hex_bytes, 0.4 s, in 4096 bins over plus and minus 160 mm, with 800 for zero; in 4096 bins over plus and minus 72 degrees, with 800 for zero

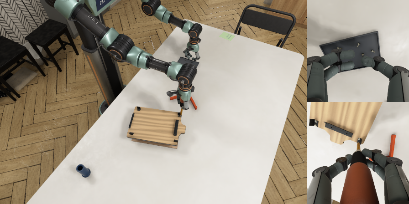R 104 872 566, -1 100 3, -24 -3 97, 18, tips 0 -18 145, 12 16 146, -12 18 145. L 217 1038 1057, 0 100 0, 72 0 -70, 11, tips 0 14 130, 12 -13 131, -12 -14 130. Base. Camera 1088, -4 83 56, 100 5 0

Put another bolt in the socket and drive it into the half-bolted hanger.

80C800820800800800F97800800800800800800800800800800800800800800800E8D800800800800800800800800800800800800
